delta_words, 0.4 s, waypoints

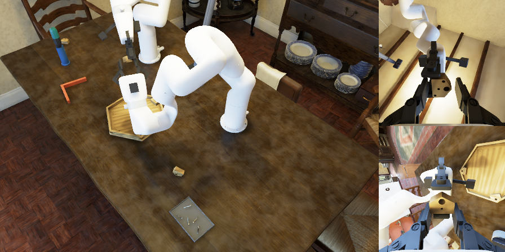R -229 734 982, 18 70 -69, -19 71 68, 39. L -239 758 952, -20 -70 68, -96 0 -28, 50. Camera 1084, 0 77 64, 100 0 0

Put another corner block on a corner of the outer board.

R left 3 up 12 away 12 close 11 L right 9 down 32 near 30
